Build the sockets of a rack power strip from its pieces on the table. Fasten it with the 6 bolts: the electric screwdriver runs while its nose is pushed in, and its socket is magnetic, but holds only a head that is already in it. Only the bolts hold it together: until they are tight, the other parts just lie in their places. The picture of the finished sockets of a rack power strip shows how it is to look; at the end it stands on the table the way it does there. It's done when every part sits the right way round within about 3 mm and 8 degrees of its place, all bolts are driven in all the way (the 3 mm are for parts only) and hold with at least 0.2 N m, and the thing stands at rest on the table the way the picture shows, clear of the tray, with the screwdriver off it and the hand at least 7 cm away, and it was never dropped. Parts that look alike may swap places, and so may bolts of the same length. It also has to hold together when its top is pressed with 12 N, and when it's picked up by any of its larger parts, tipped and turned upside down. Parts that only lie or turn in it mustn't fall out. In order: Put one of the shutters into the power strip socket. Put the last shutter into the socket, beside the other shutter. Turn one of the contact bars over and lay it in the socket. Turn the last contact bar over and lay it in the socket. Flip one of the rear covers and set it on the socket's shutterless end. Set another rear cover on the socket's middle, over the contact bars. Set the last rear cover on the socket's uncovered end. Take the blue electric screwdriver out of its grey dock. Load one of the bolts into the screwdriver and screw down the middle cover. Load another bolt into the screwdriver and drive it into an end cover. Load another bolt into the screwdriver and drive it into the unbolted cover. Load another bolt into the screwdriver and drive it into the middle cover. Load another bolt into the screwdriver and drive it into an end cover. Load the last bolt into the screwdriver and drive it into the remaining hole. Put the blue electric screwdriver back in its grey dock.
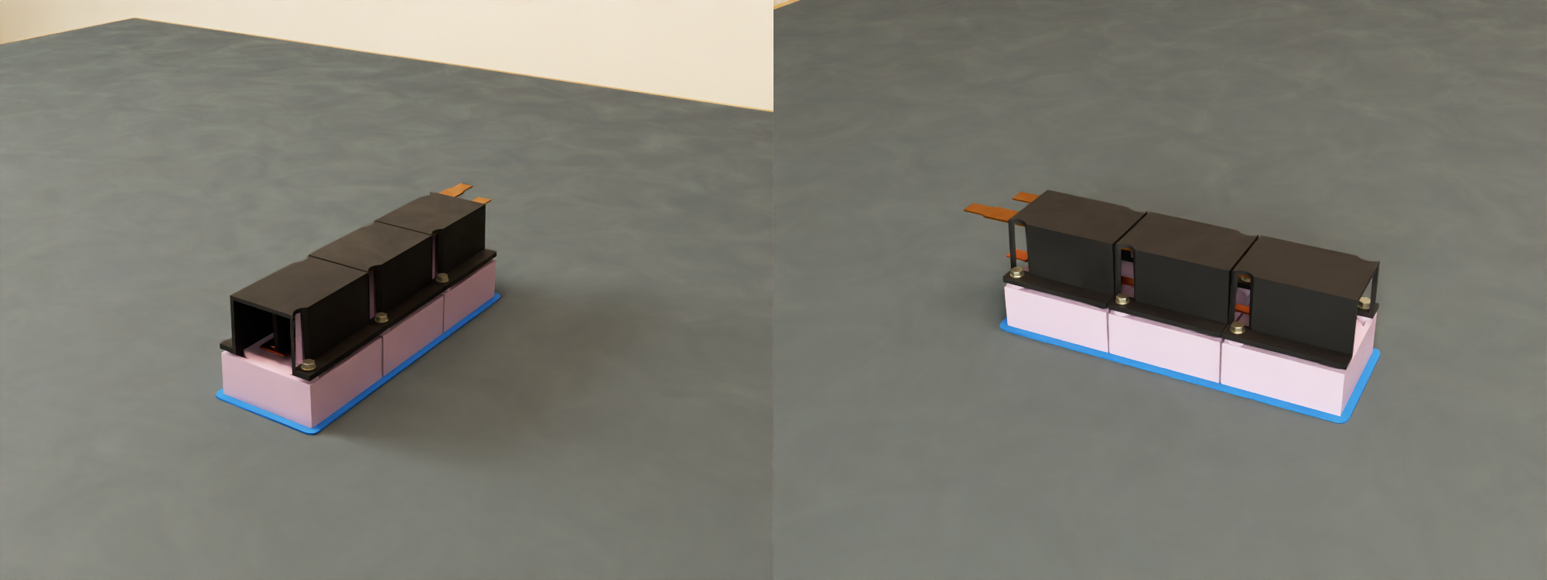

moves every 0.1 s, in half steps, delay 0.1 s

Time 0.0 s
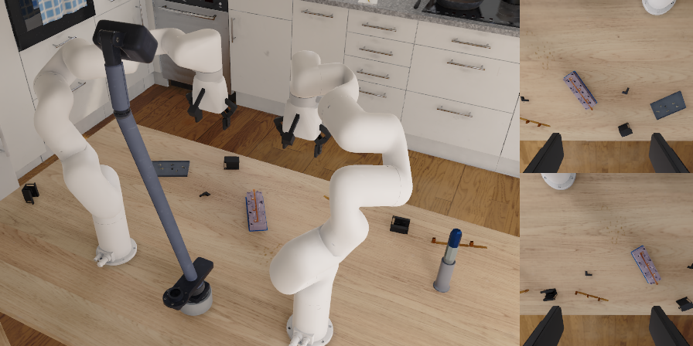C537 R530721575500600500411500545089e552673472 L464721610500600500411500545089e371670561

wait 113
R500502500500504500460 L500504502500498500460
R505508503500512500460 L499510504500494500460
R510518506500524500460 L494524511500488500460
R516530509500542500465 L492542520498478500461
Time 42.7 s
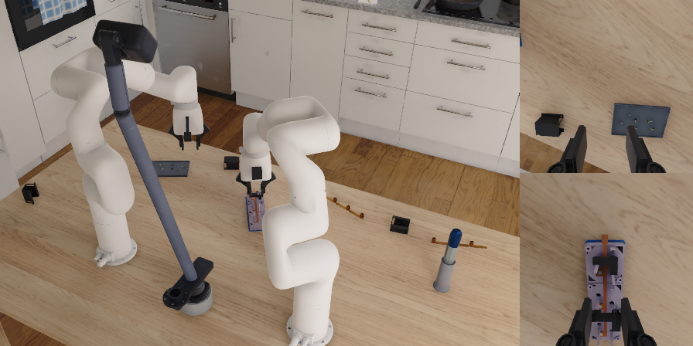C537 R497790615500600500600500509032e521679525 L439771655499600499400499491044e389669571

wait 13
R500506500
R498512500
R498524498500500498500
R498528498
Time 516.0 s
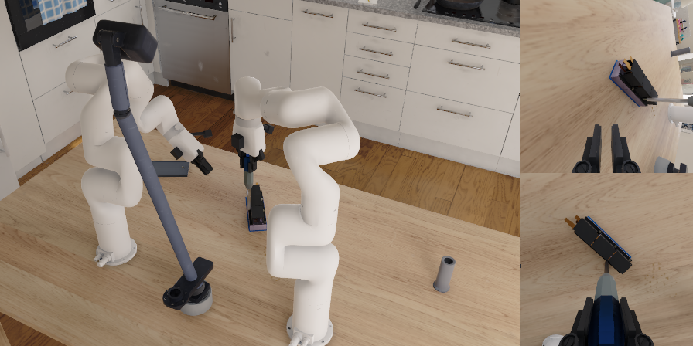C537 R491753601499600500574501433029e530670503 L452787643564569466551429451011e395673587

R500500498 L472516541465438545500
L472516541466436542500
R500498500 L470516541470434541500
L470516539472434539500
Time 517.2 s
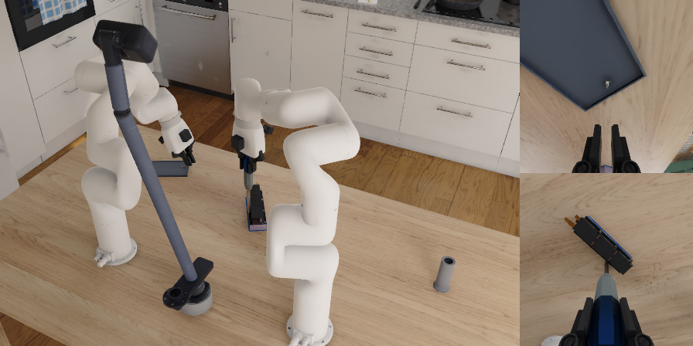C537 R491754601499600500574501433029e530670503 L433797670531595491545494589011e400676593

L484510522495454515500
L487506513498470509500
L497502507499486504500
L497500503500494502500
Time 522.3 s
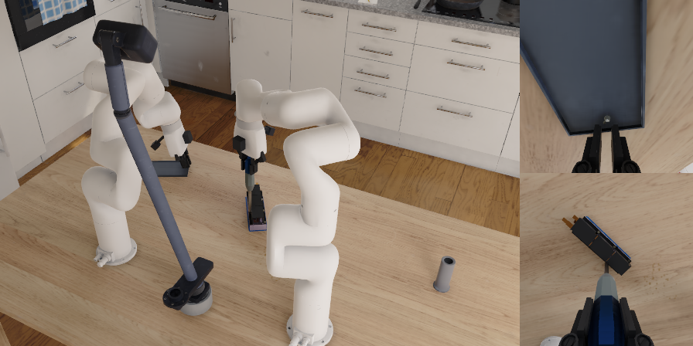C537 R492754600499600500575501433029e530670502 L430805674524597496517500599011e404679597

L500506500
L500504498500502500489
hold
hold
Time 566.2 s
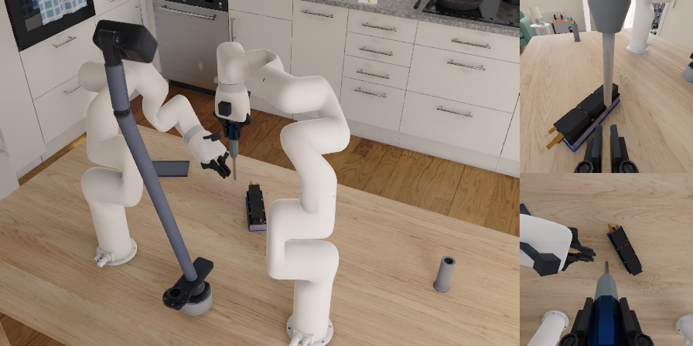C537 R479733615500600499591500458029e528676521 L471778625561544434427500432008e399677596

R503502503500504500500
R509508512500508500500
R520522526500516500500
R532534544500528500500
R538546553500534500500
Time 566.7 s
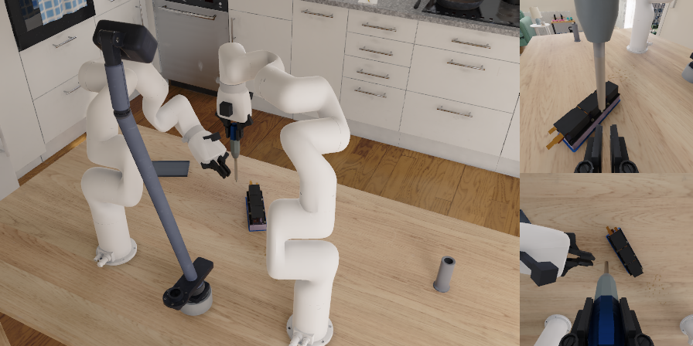C537 R482736619500600499587499451029e528678525 L471778625561544434427500432008e399677596

R534554554500532502500
R524556542500522502500
R513554524502512500500
R504546509
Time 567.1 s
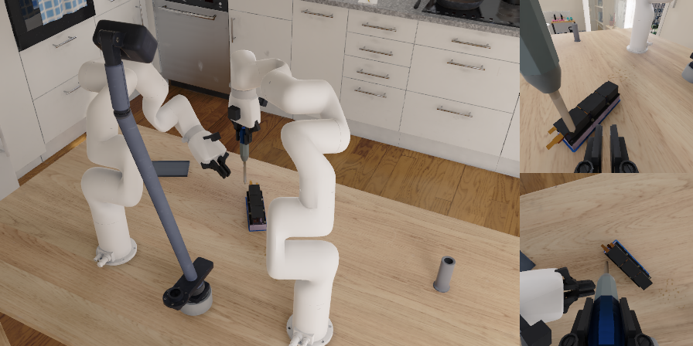C537 R488747629499600499575500434029e529682531 L471778625561544434427500432008e399677596

R500534500
R500516500500500500500
hold
hold
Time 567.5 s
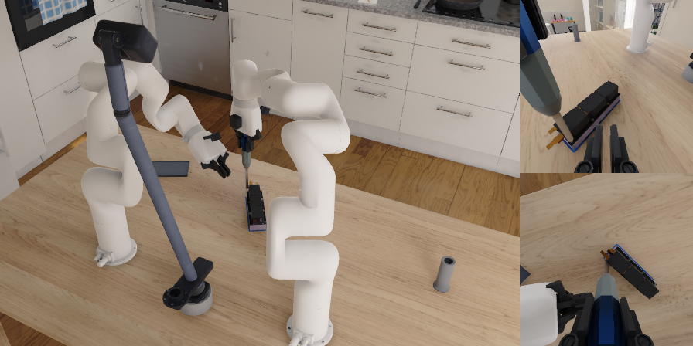C537 R488754630500600500575500433029e529682531 L471778625561544434427500432008e399677596

hold
R500498500
hold
hold
hold
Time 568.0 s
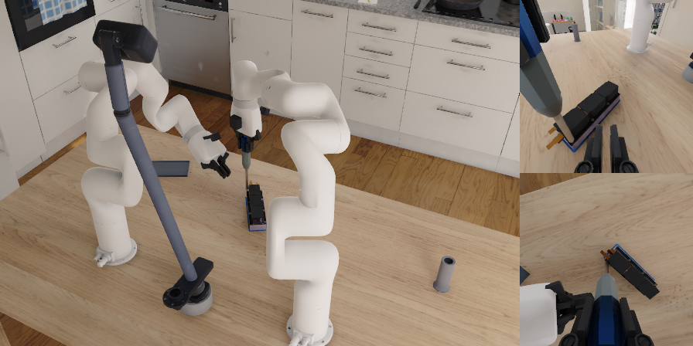C537 R488754629500600499575500433029e529682531 L471778625561544434427500432008e399677596

hold
hold
hold
hold
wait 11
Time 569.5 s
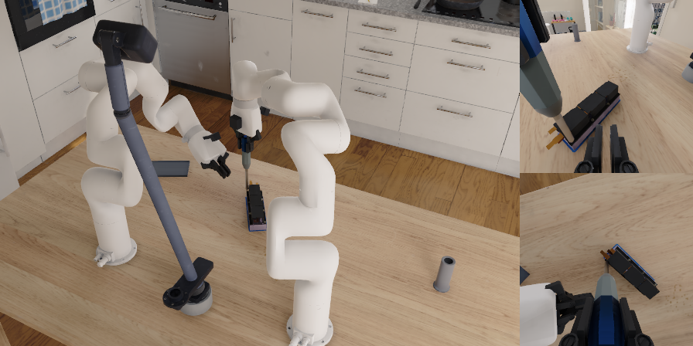C537 R488754629500600499575500434029e529682531 L471778625561544434427500432008e399677596

hold
hold
hold
hold
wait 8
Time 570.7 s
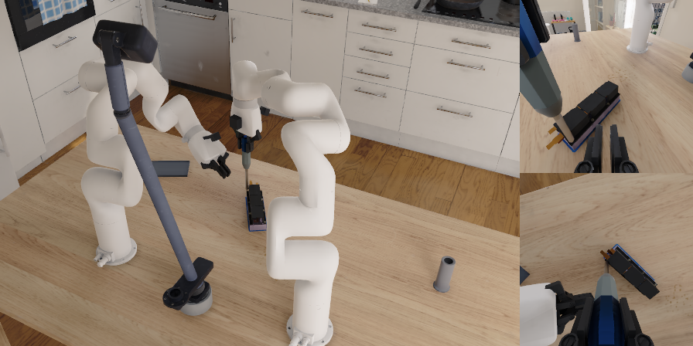C537 R488754629500600499575500434029e529682531 L471778625561544434427500432008e399677596

hold
hold
hold
R505498503
R507500503
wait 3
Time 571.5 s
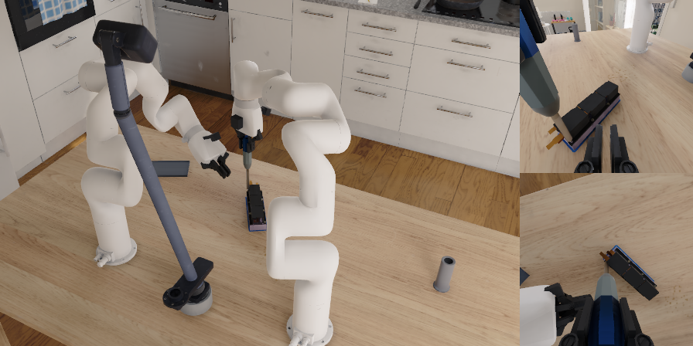C537 R489754630500600499575500433029e530682532 L471778625561544434427500432008e399677596

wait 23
R500502500
R500504500
R500506500
hold
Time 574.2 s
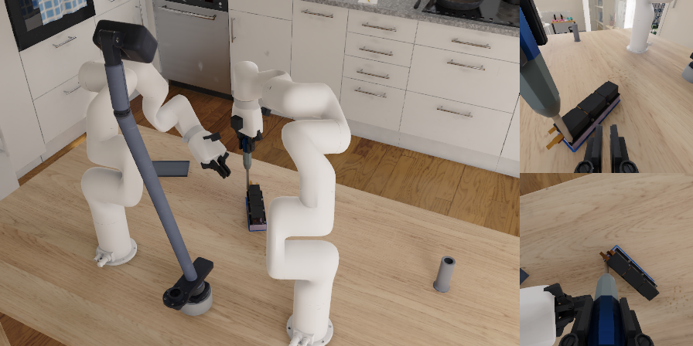C537 R489755630500600499575500434029e530682532 L471778625561544434427500432008e399677596

R502504500
R502504500
R502506500
hold
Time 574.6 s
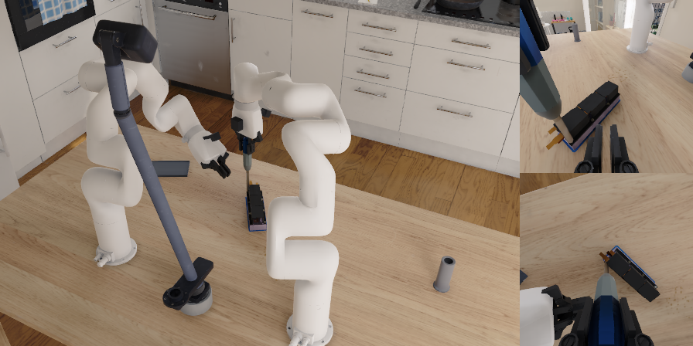C537 R489756630500600499575500434029e530682532 L471778625561544434427500432008e399677596

R502502500
hold
hold
hold
hold
hold
hold
hold
hold
hold
hold
hold
hold
R500502500
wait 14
R498502498
hold
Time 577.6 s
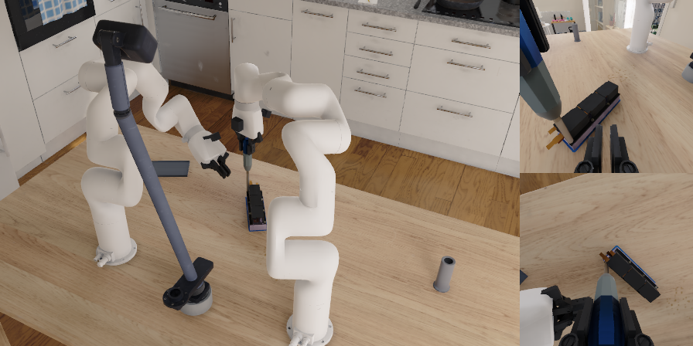C537 R489756630499600499575500433029e530682532 L471778625561544434427500432008e399677596

hold
R498502498
R499502496
R501502496
R503502497
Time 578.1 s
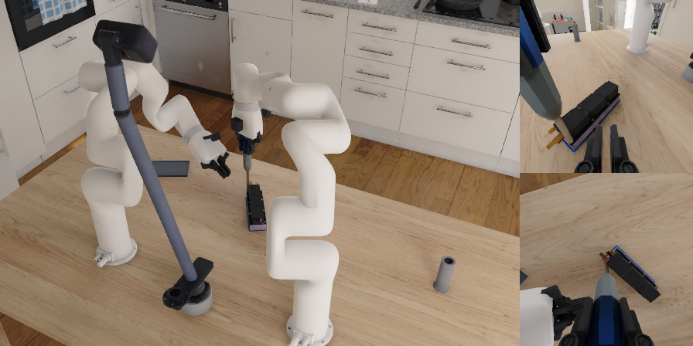C537 R489756629500600500575500434029e530682531 L471778625561544434427500432008e399677596

hold
R504500501
hold
R502500502
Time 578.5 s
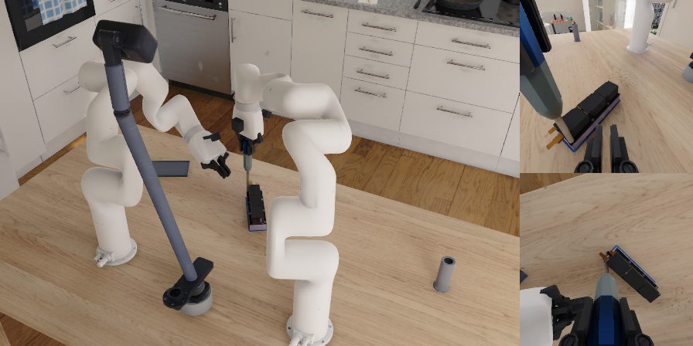C537 R490756629499600500575501434029e530682531 L471778625561544434427500432008e399677596

R500500502
hold
R498500500
R500500500
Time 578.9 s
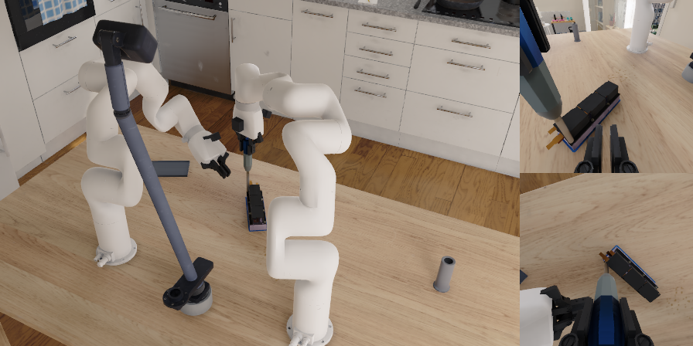C537 R490756630499600499575500434029e530682531 L471778625561544434427500432008e399677596

hold
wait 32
R500504500
R500506500
R500508500
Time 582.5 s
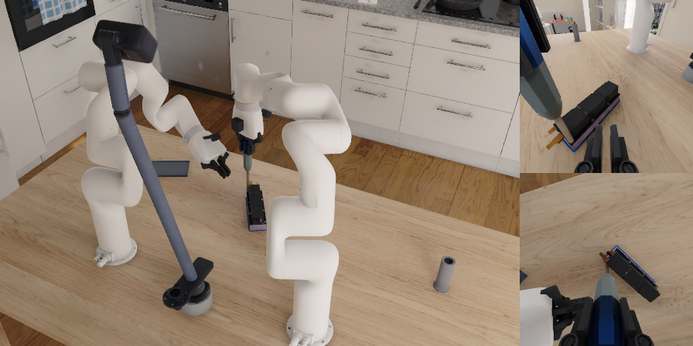C537 R489756630499600499575500434029e530682532 L471778625561544434427500432008e399677596

R502510500
hold
R502510498
hold
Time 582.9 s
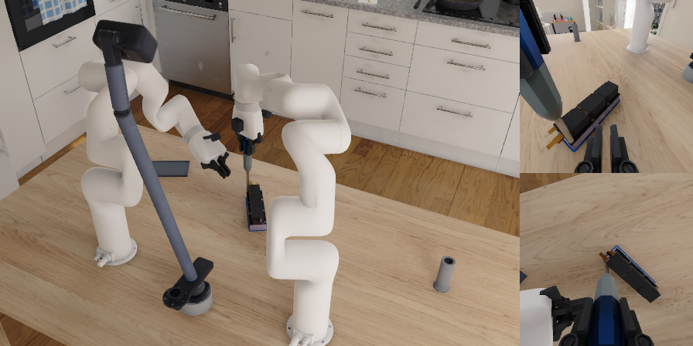C537 R489757630499600499575500434029e530682532 L471778625561544434427500432008e399677596

R502510498
R502510498
hold
R502510498
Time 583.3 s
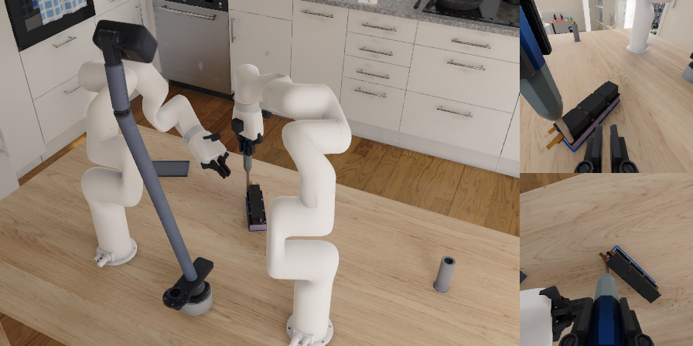C537 R489757630499600500575500434029e530682531 L471778625561544434427500432008e399677596

hold
hold
hold
hold
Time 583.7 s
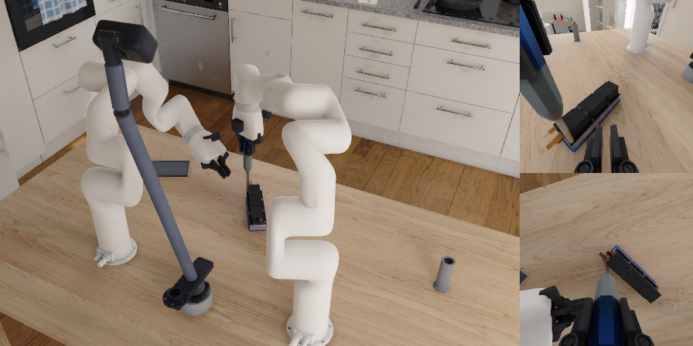C537 R489757630499600500575500434029e530682531 L471778625561544434427500432008e399677596

R502510498 L502500500500498500503
L507502494500492500503
L516504488500484500503
R502512498 L527508482500472500503
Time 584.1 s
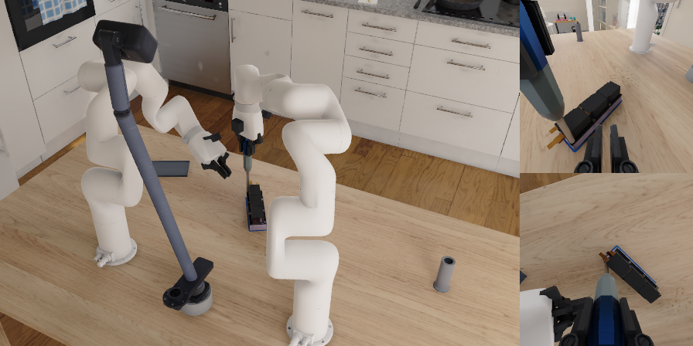C537 R489757630499600500575500434029e530682531 L472778624565544438431499428011e399676594

L534512478502458498495
L543518470502448498500
L546520467499442496500
L548516467499438494500
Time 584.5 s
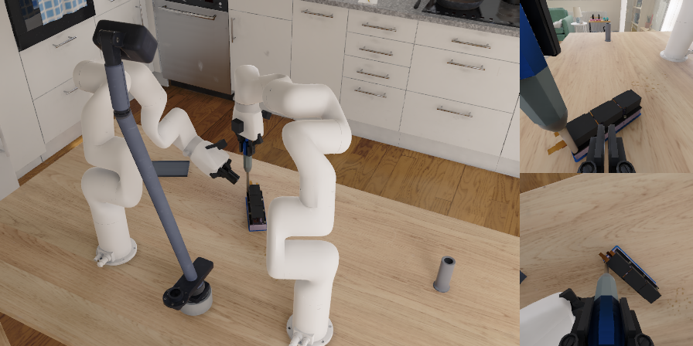C537 R489757630499600500575500434029e530682531 L481781619583542463459500409002e398672584

R502512498 L545518470498440492500
L543520472498450492500
L535528482499462494500
L530534489500478498500
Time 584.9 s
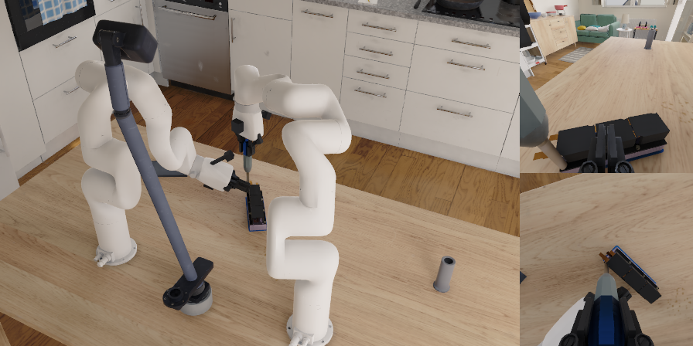C537 R489757630499600500575500434029e530682531 L490786613593537493493500400002e400671580

L518534498500492500500
R502512498 L510522500
L502512500
L498508500
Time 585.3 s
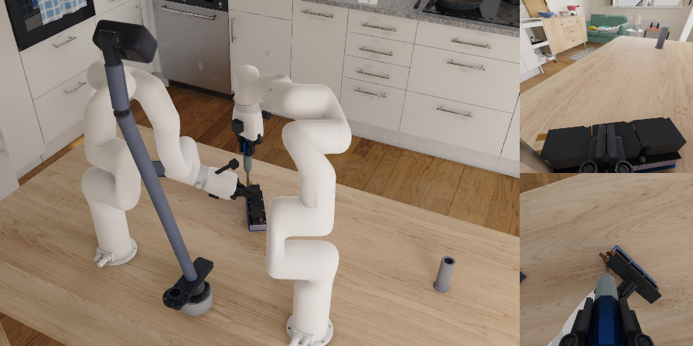C537 R489758630499600500575500434029e530682531 L492791613593537497496500400002e404674585

hold
R502512498
hold
hold
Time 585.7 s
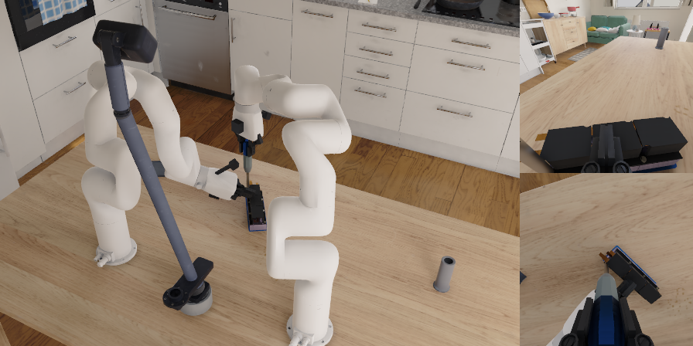C537 R489758630499600500575500434029e530682531 L492791613593537497496500400000e404674585

hold
R502512498 L498506498500500502497
hold
hold
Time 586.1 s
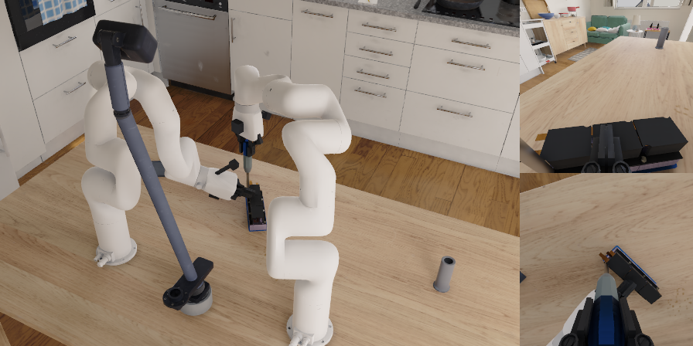C537 R489758630499600500575500434029e530682531 L492791613593537497496500400000e404674585

hold
hold
R502512498
hold
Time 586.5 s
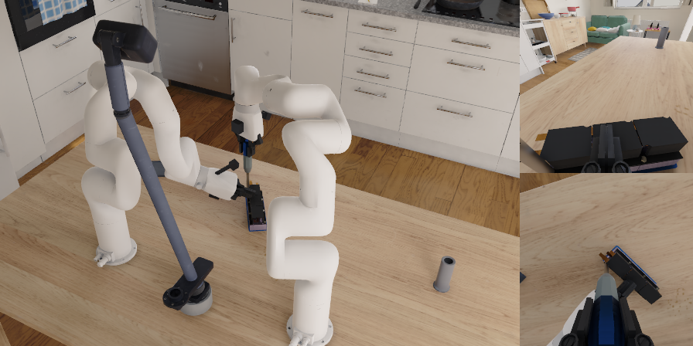C537 R489758630499600500575500434029e530682531 L492791613593537497496500400000e404674585

hold
hold
R502512498
hold
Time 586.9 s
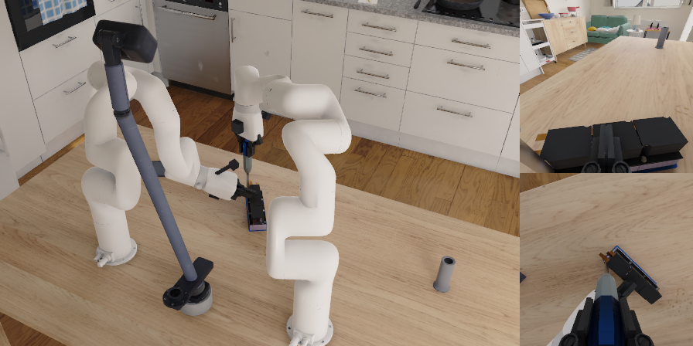C537 R489758630499600500575500434029e530682531 L492791613593537497496500400000e404674585

R503512497
hold
hold
hold
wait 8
